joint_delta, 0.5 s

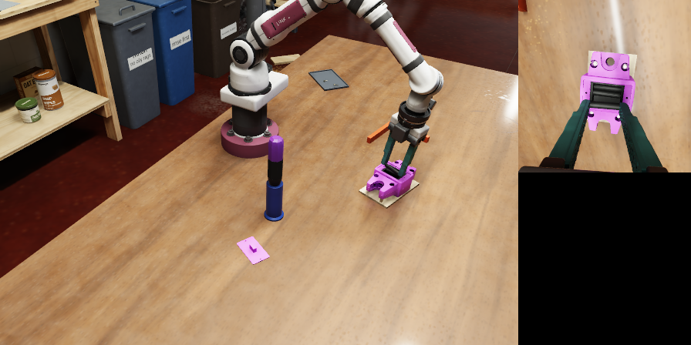R joints 1 44 89 -15 64 87, 426 2 839, -12 3 -99, 95 -29 -13, 41. Camera 630 -968 1528, -42 68 -61, 85 53 0

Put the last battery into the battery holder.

R500509506506482506490
